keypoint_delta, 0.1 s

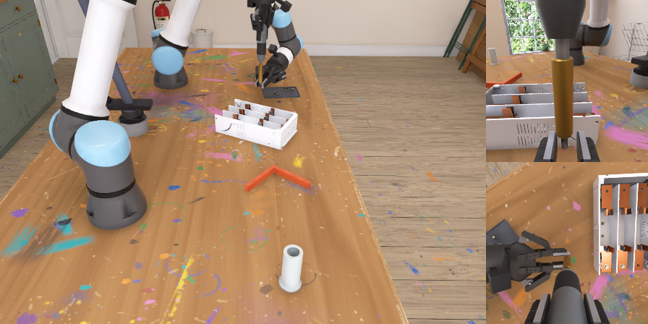R 67 386 1342, -1 100 2, -51 1 -86, 32. L 73 570 1363, -50 24 -83, -86 1 52, 19. Camera 1437, 0 56 83, 100 0 0

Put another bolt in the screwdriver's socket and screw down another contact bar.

R500499501494500491503500507 L501499500493500504505500497
